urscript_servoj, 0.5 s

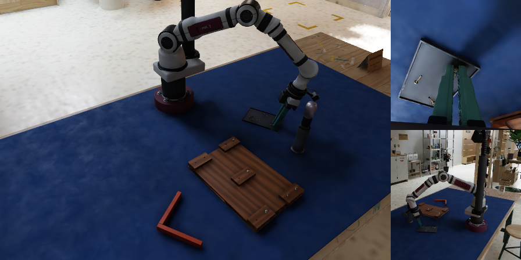R joints -38 60 72 -26 75 147, 357 253 17, -16 -22 -96, 80 -61 1, 6. Camera 923 -510 741, -63 42 -65, 55 83 1
servoj([-0.6576, 1.0422, 1.2615, -0.4496, 1.3134, 2.5627])
rq_move(235)

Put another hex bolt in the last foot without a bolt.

servoj([-0.6507, 0.9998, 1.3010, -0.4464, 1.3005, 2.5616])
rq_move(255)
